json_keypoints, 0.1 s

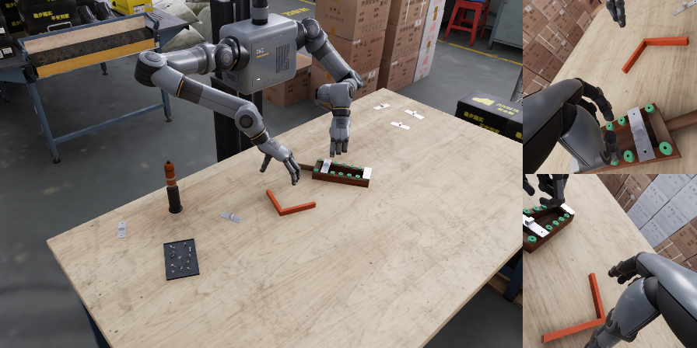R 496 -289 134, 0 0 -100, 87 50 0, 96, tips 17 -13 122, 29 106 123, 6 107 125, -18 107 121. L 498 -21 96, 0 0 -100, -72 70 0, 5, tips 17 -31 108, 25 -61 109, 6 -44 75, -13 -40 66. Base. Camera 1363 -1083 991, -62 51 -59, 64 77 -1
{"right": {"points": [495.6, -288.2, 253.5, 445.4, -317.5, 133.6, 546.0, -259.6, 133.5], "thumb": [16.9, -12.7, 122.0], "index": [29.1, 106.0, 123.5], "middle": [5.6, 106.9, 124.6], "ring": [-18.0, 106.9, 121.1]}, "left": {"points": [497.6, -21.3, 215.8, 488.8, -12.4, 95.8, 506.7, -29.9, 95.8], "thumb": [17.4, -31.1, 108.0], "index": [25.3, -61.4, 109.1], "middle": [5.6, -43.9, 74.6], "ring": [-13.1, -40.0, 66.5]}, "base": [0.0, 0.0, 0.000]}

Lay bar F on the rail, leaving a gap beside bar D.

{"right": {"points": [495.5, -287.9, 253.7, 445.3, -317.2, 133.8, 545.9, -259.4, 133.6], "thumb": [16.8, -12.6, 122.0], "index": [29.1, 105.9, 123.5], "ring": [-18.0, 106.8, 121.1]}, "left": {"points": [494.9, 1.8, 214.6, 485.7, 10.0, 94.6, 504.4, -6.1, 94.6], "thumb": [17.5, -31.2, 108.0], "index": [25.1, -61.5, 109.2], "middle": [5.6, -44.0, 74.3], "ring": [-13.2, -40.3, 66.3]}}
